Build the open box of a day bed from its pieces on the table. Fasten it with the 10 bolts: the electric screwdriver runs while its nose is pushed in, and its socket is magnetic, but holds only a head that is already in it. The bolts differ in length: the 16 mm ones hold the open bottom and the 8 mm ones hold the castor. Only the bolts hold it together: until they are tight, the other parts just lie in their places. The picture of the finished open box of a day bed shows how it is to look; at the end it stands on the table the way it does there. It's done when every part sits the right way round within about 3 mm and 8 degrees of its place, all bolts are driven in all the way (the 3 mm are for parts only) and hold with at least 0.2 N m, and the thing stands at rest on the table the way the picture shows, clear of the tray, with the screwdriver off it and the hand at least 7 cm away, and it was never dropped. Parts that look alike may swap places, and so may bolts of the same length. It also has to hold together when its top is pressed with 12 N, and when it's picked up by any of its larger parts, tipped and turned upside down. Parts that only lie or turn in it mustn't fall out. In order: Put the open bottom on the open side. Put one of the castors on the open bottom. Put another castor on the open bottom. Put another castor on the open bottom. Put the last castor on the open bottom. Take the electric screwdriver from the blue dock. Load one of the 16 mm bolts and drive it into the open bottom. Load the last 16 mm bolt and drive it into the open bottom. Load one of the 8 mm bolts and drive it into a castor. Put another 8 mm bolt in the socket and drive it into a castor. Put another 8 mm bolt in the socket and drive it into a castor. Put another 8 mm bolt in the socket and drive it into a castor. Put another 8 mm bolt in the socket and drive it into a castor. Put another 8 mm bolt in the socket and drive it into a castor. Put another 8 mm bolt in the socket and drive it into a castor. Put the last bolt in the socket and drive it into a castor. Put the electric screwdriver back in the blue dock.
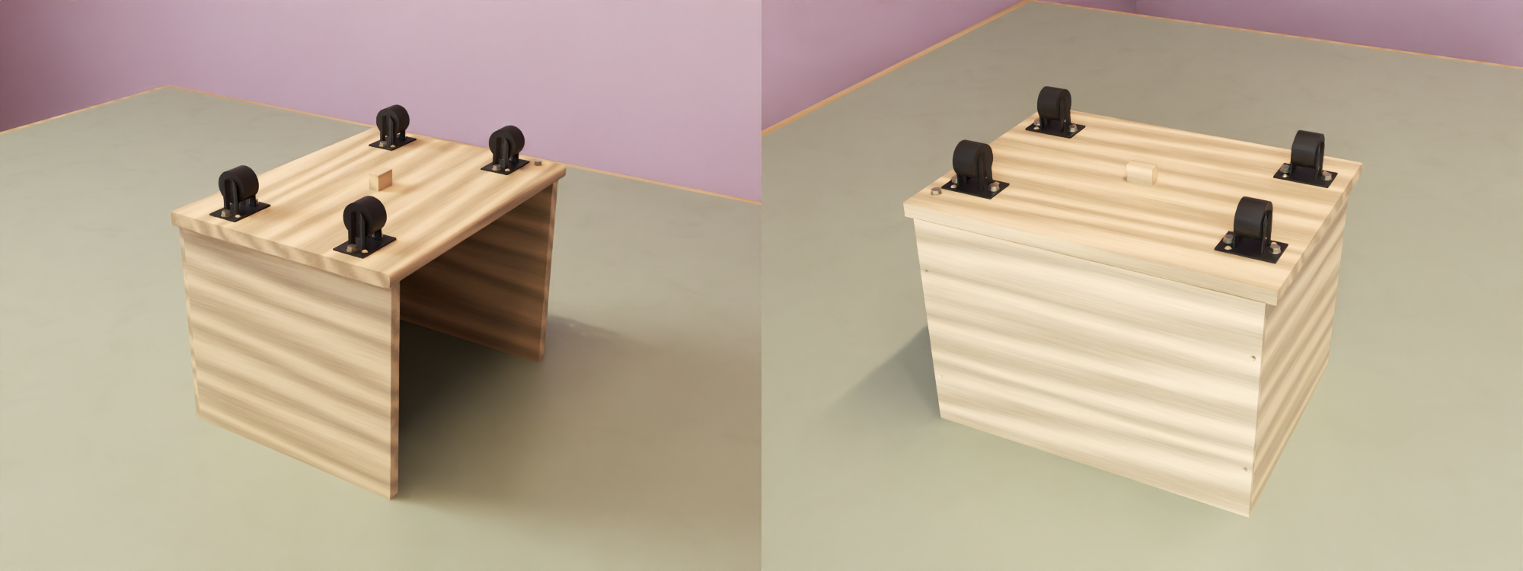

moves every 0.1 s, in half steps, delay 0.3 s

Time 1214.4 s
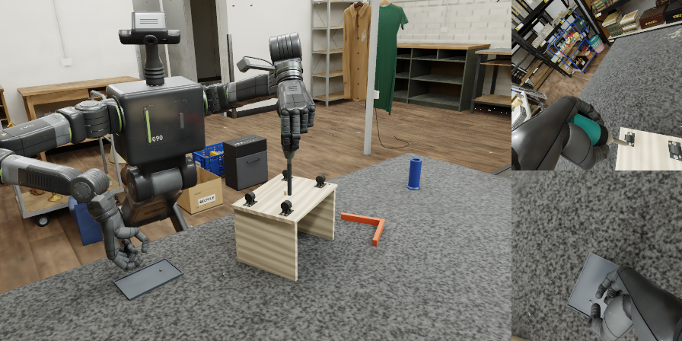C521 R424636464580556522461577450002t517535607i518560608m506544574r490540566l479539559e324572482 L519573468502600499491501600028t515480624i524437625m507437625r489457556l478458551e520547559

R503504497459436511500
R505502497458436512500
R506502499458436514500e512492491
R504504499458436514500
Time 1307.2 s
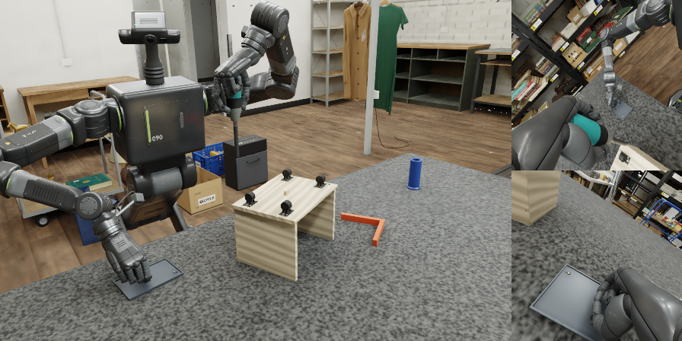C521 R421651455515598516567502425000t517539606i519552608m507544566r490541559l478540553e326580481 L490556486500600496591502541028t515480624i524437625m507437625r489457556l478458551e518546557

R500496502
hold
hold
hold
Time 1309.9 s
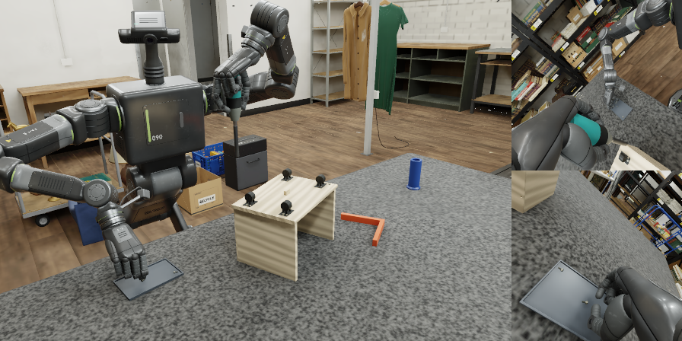C521 R418646453501600504566502425002t517534606i518559608m506543574r491540566l479539559e328577480 L490556486500600496591502541028t515480624i523437625m507437625r489457556l478458551e518545557

hold
hold
hold
hold
hold
Li499512496
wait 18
R503500505500490500500
R506504507500480500500
R508508508500470500500
R510510508500466500500
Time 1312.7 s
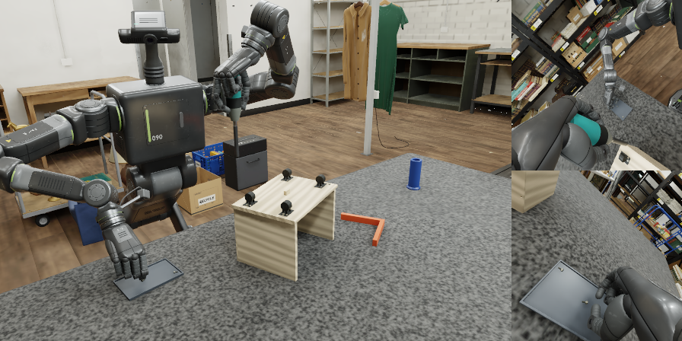C521 R418646453501600504566502425002t517534606i518559608m506543574r491540566l479539559e328577480 L490556486500600496591502541028t515480624i524437625m507437625r489457556l478458551e518545557

R510514510500466500500
R509516510500472500500
R504514509500482498500
R501512506
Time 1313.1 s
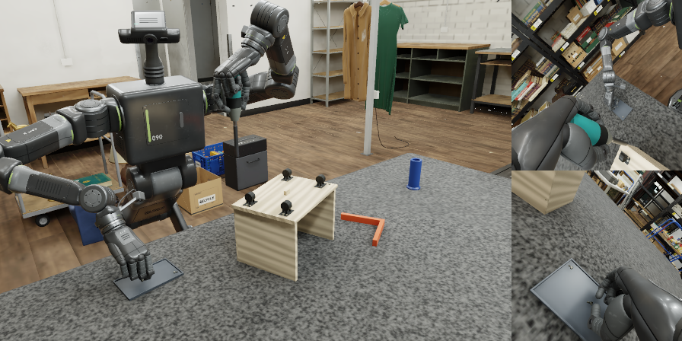C521 R420648454500600505579503439002t517534606i518559608m506543574r491540566l479539559e328577480 L490556486500600496591502541028t515480624i524437625m507437625r489457556l478458551e518545557

R498508502
R500504502
hold
hold
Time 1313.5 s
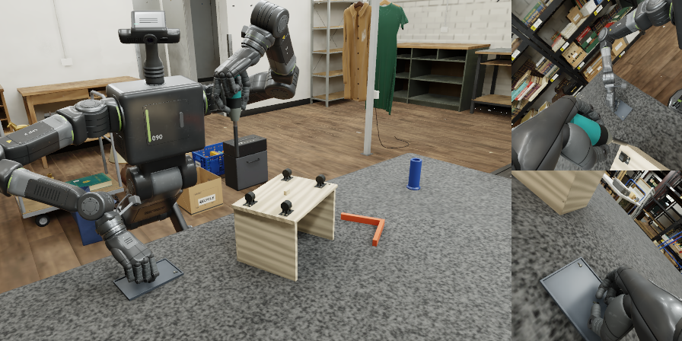C521 R421651455500600505585502448002t517534606i518559608m506543574r491540566l479539559e328578480 L490556486500600496591502541028t515480624i524437625m507437625r489457556l478458551e518545557

hold
Lt500475493
hold
R500498502
hold
R500500502t500502500i500497500 Lt501475493
Rt500505500i500495500
hold
Ri500495500
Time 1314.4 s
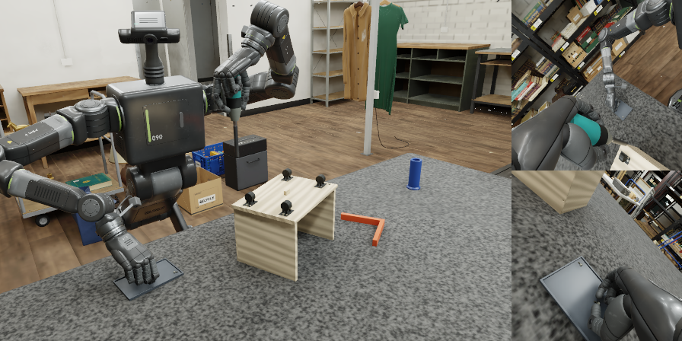C521 R421652454501600505585502448002t517534606i518559608m506543574r491540566l479539559e328578480 L490556486500600496591502541028t515480624i524437625m507437625r489457556l478458551e518545557

Ri500495500
Rt500502500
Rt500503500i500498500
Rt500501499i500498499
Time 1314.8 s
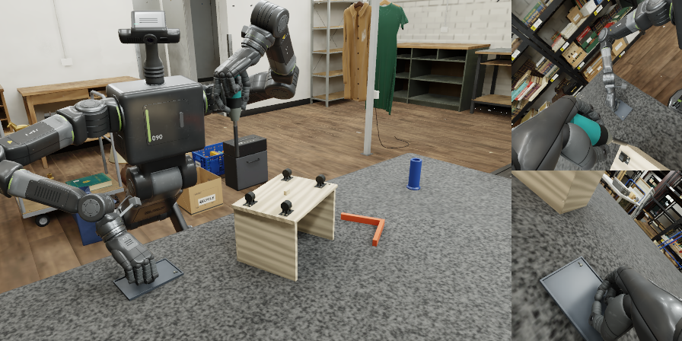C521 R421652454501600505585502448000t517539606i519554608m506543574r491540566l479539559e328578480 L490556486500600496591502541028t515480624i524437625m507437625r489457556l478458551e518545557

Rt501502498i501497498m500500497r500500497l500500498
hold
Rt501503498i501496498m500500497l500500497
Rt500503499m500500497r500500497
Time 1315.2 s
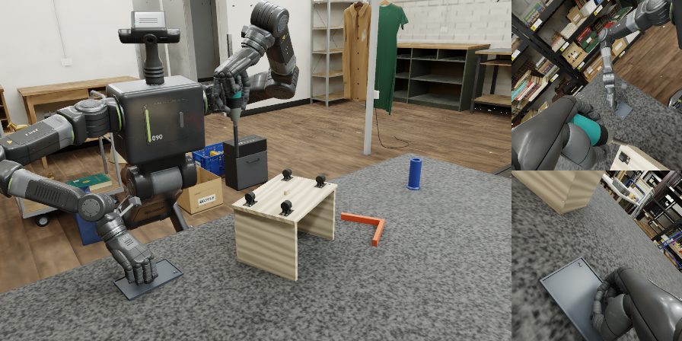C521 R421652454501600505585502448000t517539606i519552608m506543574r491540566l479539559e328578480 L490556486500600496591502541028t515480624i524437625m507437625r489457556l478458551e518545557

Rm500500497l500500498e495526507
Rm500500497r499500497l500501498
Rm500500497r499501498
Rm500501498l500501498
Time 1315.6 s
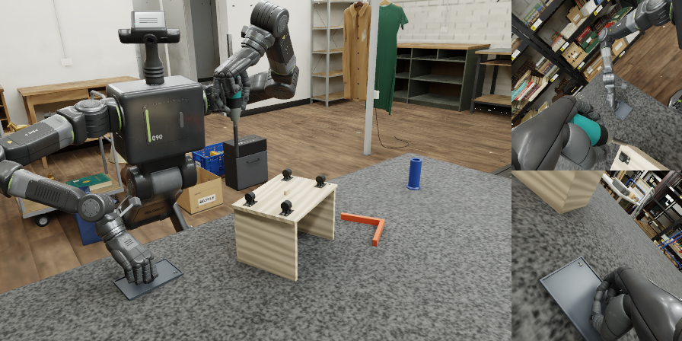C521 R421652454501600505585502448000t518539606i520552608m506543570r491540562l479539556e328578480 L490556486500600496591502541028t515480624i524437625m507437625r489457556l478458551e518545557

hold
Rr500501499
R500498502
R500494502
R500488502
R500480502
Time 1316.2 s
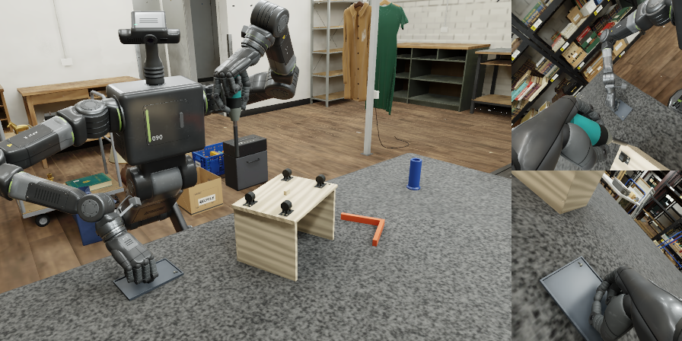C521 R421652454501600505585502448000t518539606i520552608m506544566r490541559l478541553e327581481 L490556486500600496591502541028t515480624i524437625m507437625r489457556l478458551e518546557

R500474502
R500480502
hold
hold
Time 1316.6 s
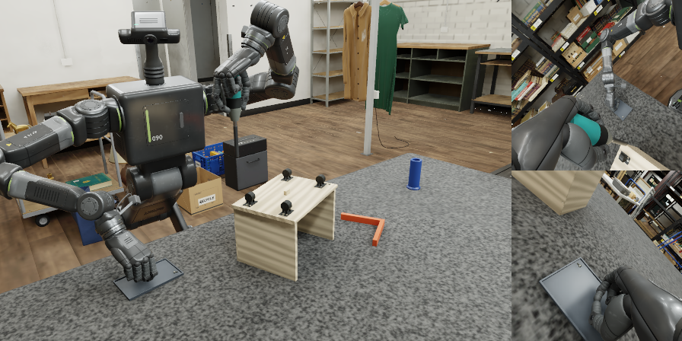C521 R421650454500600505585502448000t518539606i520552608m506544566r490541559l478541553e327581481 L490556486500600496591502541028t515480624i524437625m507437625r489457556l478458551e518546557

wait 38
R500492502502502502500 L489496498
R500484502504504501500 L473498490500498500500
R502478502508508500500 L448500477500496500500
R505476503512514499500 L426504463500496500500
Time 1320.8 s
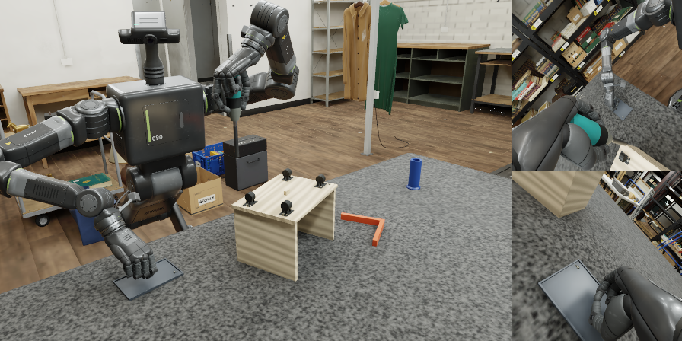C521 R421649454500600505585502448000t518539606i520552608m506544566r490541559l478541553e327580481 L490556486500600496591502541028t515480624i524437625m507437625r489457556l478458551e518546557

R507476503518520500500 L421504460500496500500
R509476502525526501500 L431502466500496500500
R511474502529532502500 L443498476
R512476506531534501500 L450496480498496500500t502475493
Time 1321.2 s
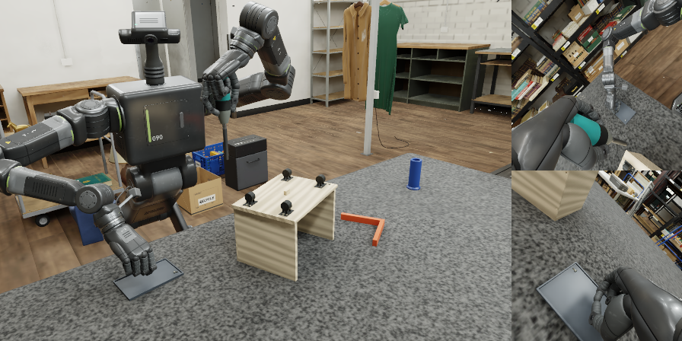C521 R421646455501600510582505444000t518539606i520552608m506544566r490541559l478541553e327579481 L482557482500600497590502543028t515480624i524437625m507437625r489457556l478458551e514545553

R512478506533536503500 L452498480
R510480506533536503500t501503498 L454498478e463482484
R509480504533538503500 L452498476500498500500t501475493e462474486
R509480504533538503500e518498490 L452496478e463470490
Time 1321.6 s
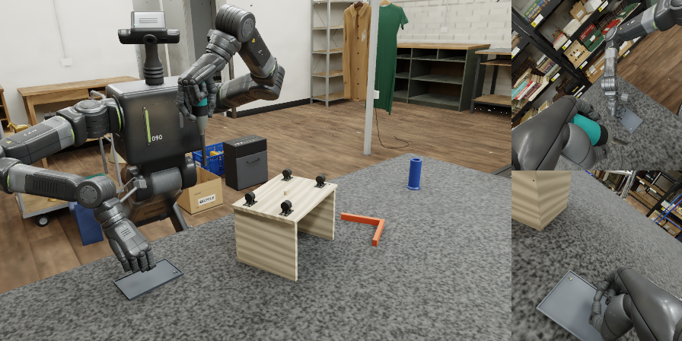C521 R423642456504596527570517431000t518539606i520552608m506544566r490541559l478541553e330578479 L469558476500600497589502545028t515480624i524437625m507437625r489457556l478458551e506544548

R510484506534538505500 L459504483500496500500
R510484506534538507500 L470510486e478492493
R511476504534538505500e516496490 L477506489
R510480506534538505500 L478512493e487492497
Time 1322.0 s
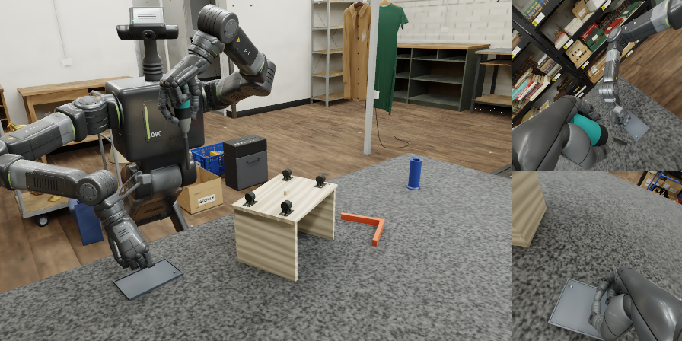C521 R425638457512588546551534421000t518539606i520552608m506544566r490541559l478541553e334576477 L460558471500600497589502546028t515480624i524437625m507437625r489457556l478458551e499540545

R506490509534536507500e516512488 L483522496
R509476504532536507500 L489510496e499488504
R508488508533536511500e518512488 L497524503
R512476506533536509500 L502514502498498500500e510492508
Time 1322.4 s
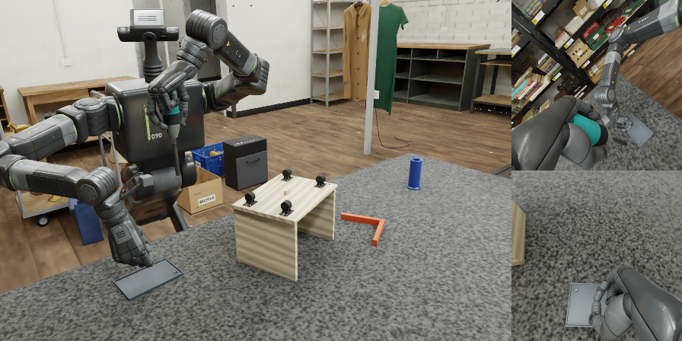C521 R427635460522576561529555422000t518539606i520552608m506544566r490541559l478541553e337577475 L455562468500600497588501548028t515480624i524437625m507437625r489457556l478458551e496540543

R509486510535536510500e516514488 L503522505
R510476506533538509500 L503506503e504486509
R508484508534538513500e515506493 L499510506
R510478508534536513500 L500502502
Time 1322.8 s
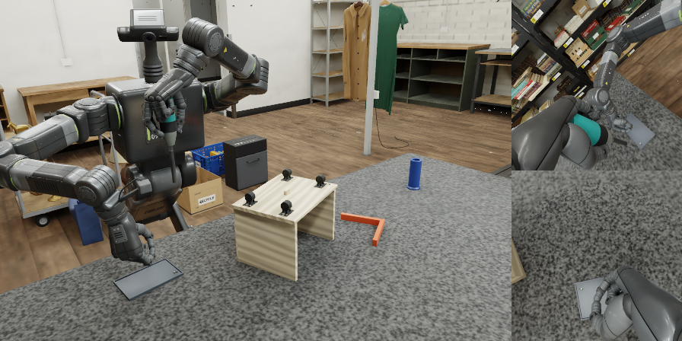C521 R429631461535563570507572431000t518539606i520552608m506544566r490541559l478541553e340577474 L453566467500600497588502548028t515480624i524437625m507437625r489457556l478458551e496541543

R510476508536534512500 L499498504
R507486513536534514500
R508482508536534514500
R510480508536534514500
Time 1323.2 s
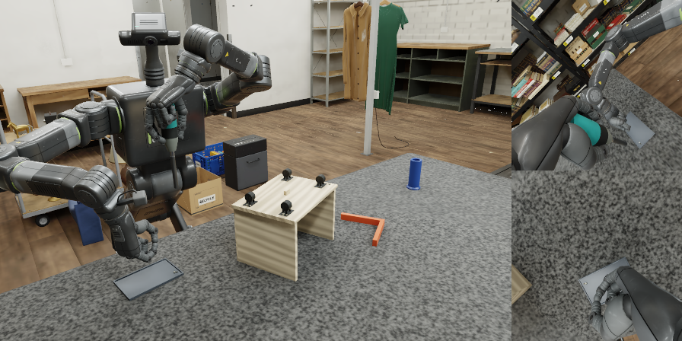C521 R432626462549550572487585450000t518539606i520552608m506544566r490541559l478541553e343577473 L454567467500600496588502548028t515480624i524437625m507437625r489457556l478458551e498538545

R510480510534534515500
R511480512535532517500
R511478512535530517500
R513478511537530516500
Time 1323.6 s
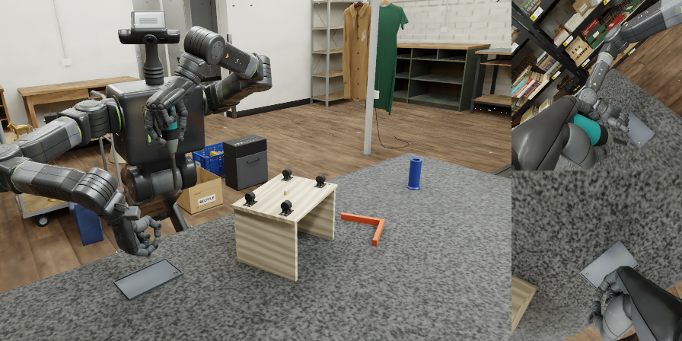C521 R434622464561538570469592477000t518539606i520552608m506544566r490541559l478541553e346577472 L454568467500600497588502548028t515480624i524437625m507437625r489457556l478458551e498538545

R513478511537528516500
R511480512537528518500
R511478512537526520500
R511476514539526520500
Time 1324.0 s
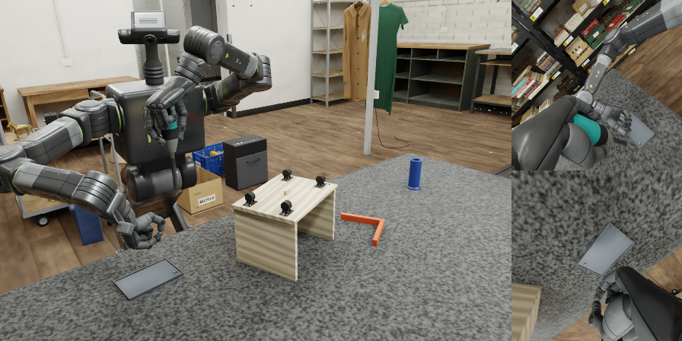C521 R437618465571529563457590506000t518539606i520552608m506544566r490541559l478541553e348577471 L454568467500600497588502548028t515480624i524437625m507437625r489457556l478458551e498538545

R513476511539526520500
R513476511539524520500e516498496
R515476511540522522500
R513478513542520521500
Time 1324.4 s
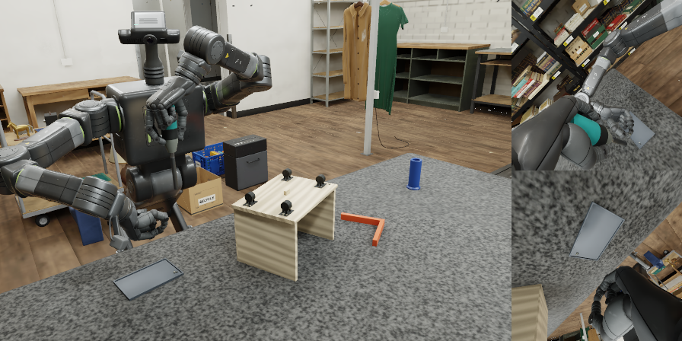C521 R440614466579524556450579536000t518539606i520552608m506544566r490541559l478541553e351578470 L454568467500600497588502548028t515480624i524437625m507437625r489457556l478458551e498538545

R513480513542520521500
R513482511544518523500
R515480513544516523500
R515480513544514521500
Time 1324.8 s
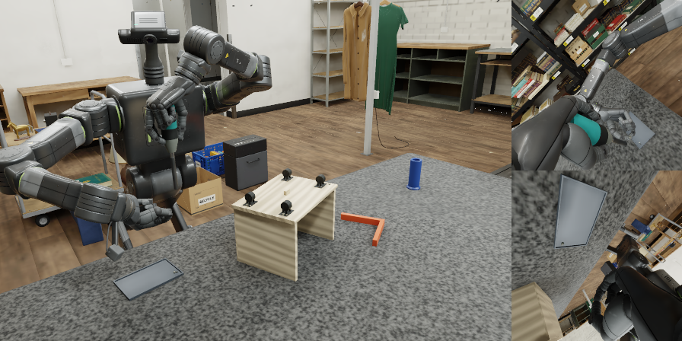C521 R443609467584522550448558563000t518539606i520552608m506544566r490541559l478541553e354578470 L454568467500600497588502548028t515480624i524437625m507437625r489457556l478458551e498538545

R515480513542512521500
R515478513541510519500
R513478511537508518500
R510478510530506514500
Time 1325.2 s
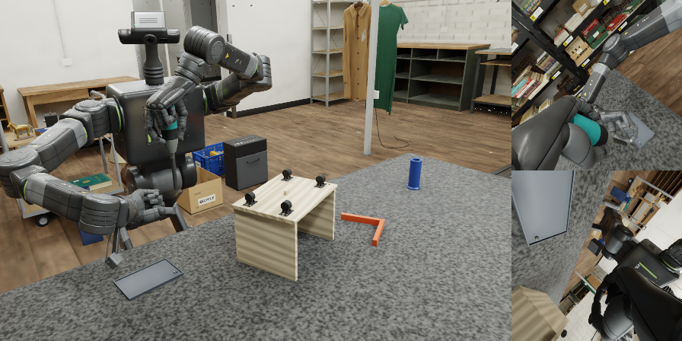C521 R446606468586521546450529581000t518539606i520552608m506544566r490541559l478541553e357580469 L454568467500600497588502548028t515480624i524437625m507437625r489457556l478458551e498538545

R508478508523504511500
R506480507516502507500
R503484505511502504500
R503490503
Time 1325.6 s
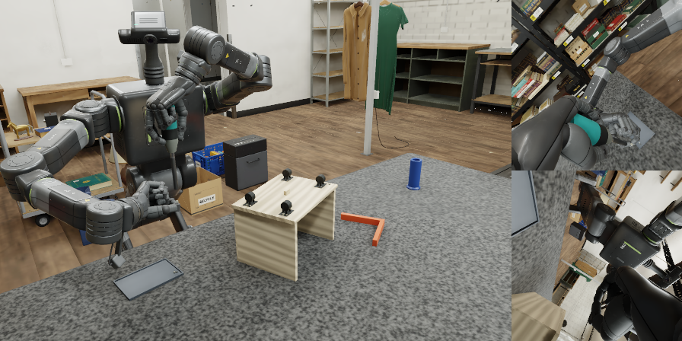C521 R449603469586520546453502588000t518539606i520552608m506544566r490541559l478541553e360582469 L454568467500600497588502548028t515480624i524437625m507437625r489457556l478458551e498538545

hold
hold
hold
hold
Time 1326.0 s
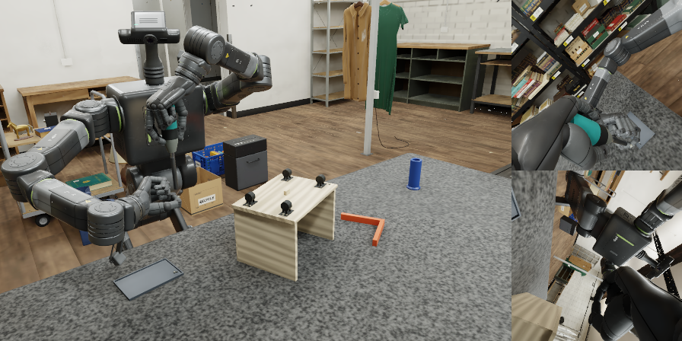C521 R450600469586519547454492588000t518539606i520552608m506544566r490541559l478541553e360583469 L454568467500600497588502548028t515480624i524437625m507437625r489457556l478458551e498538545

Lm499511495
Li498511496
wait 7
Lt500475493
hold
hold
hold
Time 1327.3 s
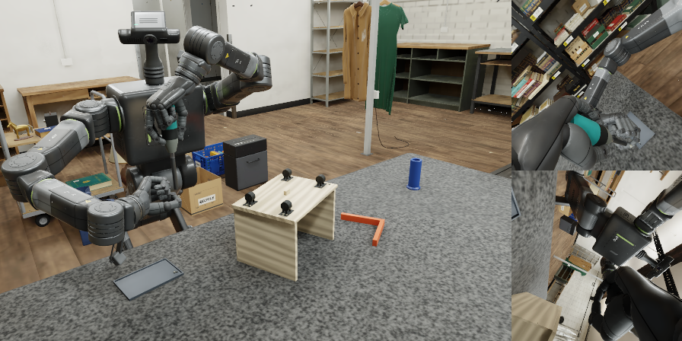C521 R450600469587519547454493588000t518539606i520552608m506544566r490541559l478541553e360583469 L454568467500600497588502548028t515480624i523437625m506437625r489457556l478458551e498538545

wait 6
L499500504
L499506506e500496502
Rt500503498e502494498 L501510506
L505510505e501492504
Re502492500
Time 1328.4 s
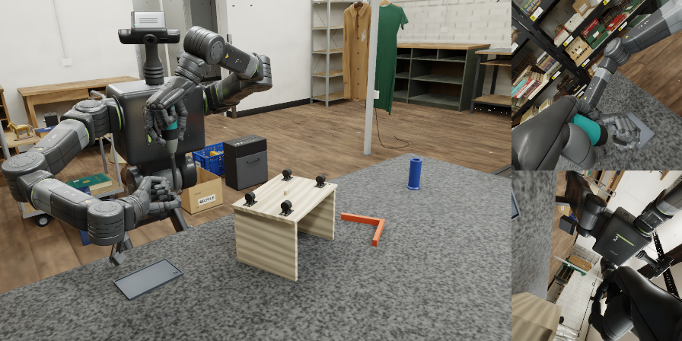C521 R450600469587519547454493588000t518539606i520552608m506544566r490541559l478541553e360583469 L453569467500600497588502548028t515480624i523437625m506437625r489457556l478458551e498538545

L501502504
hold
R499502504
hold
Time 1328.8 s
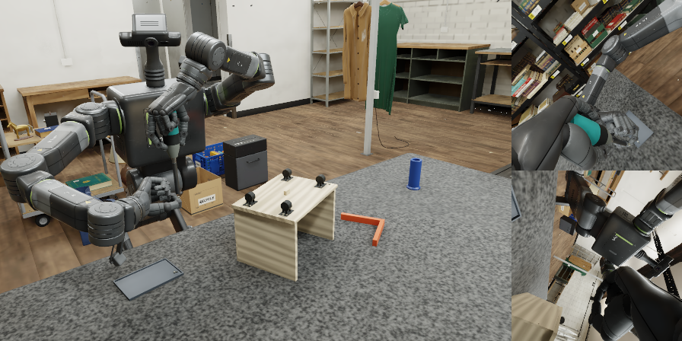C521 R450600469586519547454492588000t518539606i520551608m506544566r490541559l478541553e360583469 L454571467500600497587502548028t515480624i523437625m506437625r489457556l478458551e499537546

hold
L501494504
hold
hold
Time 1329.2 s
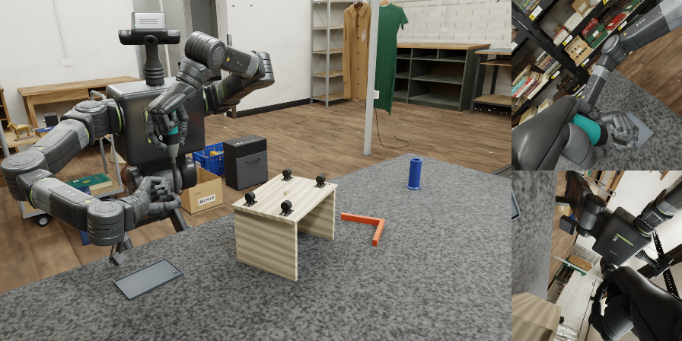C521 R450600469587519547454492588000t518539606i520551608m506544566r490541559l478541553e360582469 L454571467500600497587502548028t515480624i523437625m506437625r489457556l478458551e499537546

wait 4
Rt500505498i500496498
Rt500509495i501492495l500500501 L500496508
Rt502514492i503488492m500500499l501500500 L501498512
Rt502515491i502487490m500500498r500501498l500501499 L501498514
Ri502486490l500501498 L503500514
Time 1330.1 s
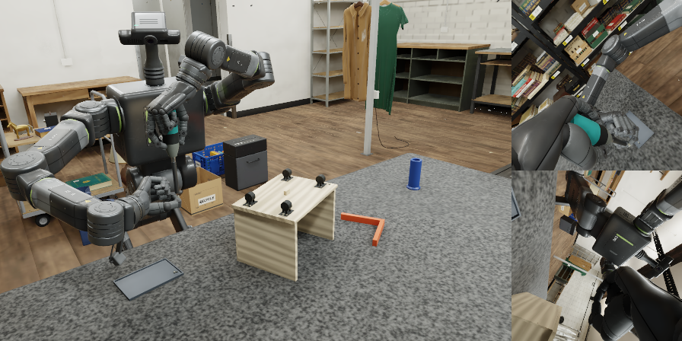C521 R450600469587519547454493588000t518539606i519552608m506544566r490541559l478541553e360582469 L454571467500600497588502548028t515480624i523437625m506437625r489457556l478458551e499536547

R501496504i503486490m500501498r500501498 L502500510
Rl500500499 L501500506
Rr500501499 L498500502
Rm500500499 L498502502
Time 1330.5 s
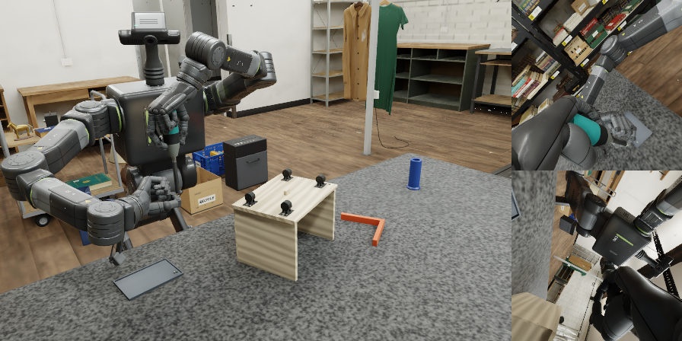C521 R450600469587519547454493588000t517540606i519551608m507544565r490542558l478542552e360582469 L454571469500600496588502548028t515480624i523437625m506437625r489457556l478458551e501536548

L500502502
L500502502
L500502502
L500502502
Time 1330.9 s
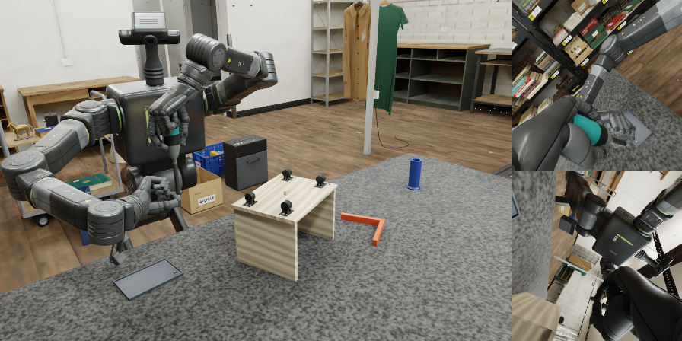C521 R450600469586519547454493588000t516539606i519551608m507545563r490543556l478542551e360582469 L454572469500600497587502548028t515480624i523437625m506437625r489457556l478458551e501537548

L501502504
L501502504
L501494504
L501494504
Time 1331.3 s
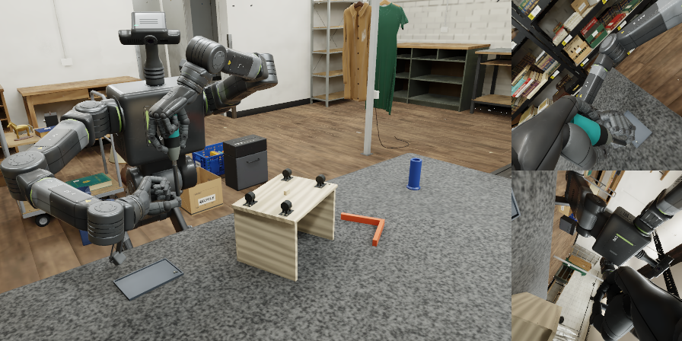C521 R450600469586519547454493588000t517539606i519551608m507545563r490543556l478542551e360582469 L454574469500600497587502548028t515480624i523437625m506437625r489457556l478458551e502538547

Rt503516490
Ri503487491
hold
Rt503515490
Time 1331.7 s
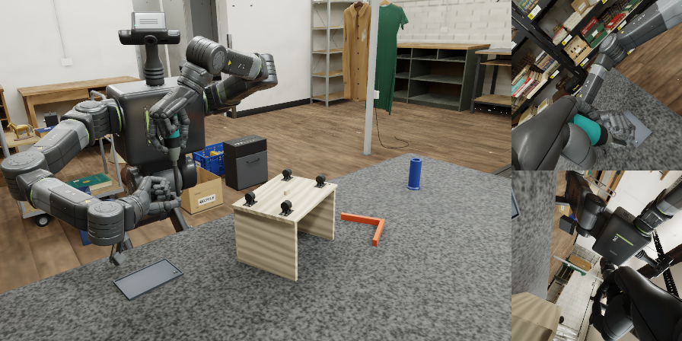C521 R450600469587519547454493588000t517539606i519551608m507545563r490543556l478542551e360582469 L454573469500600497587502548028t515480624i523437625m506437625r489457556l478458551e501538547

L501496504500498500500
L501496506500488500500
L501498506500476500500
L501496504500468500500
L500496502500466500500
L500496502500468500500
